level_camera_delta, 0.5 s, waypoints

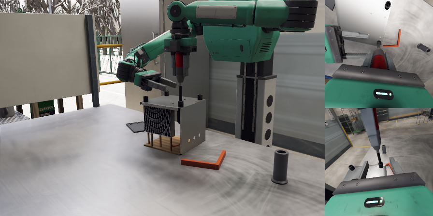R 17 179 1076, 81 24 -53, -55 0 -84, 64. L 62 126 1048, 0 100 0, 82 0 -58, 34. Camera 438, -1 24 97, 100 3 0

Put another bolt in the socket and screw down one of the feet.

R500506500 L500506500500500500490
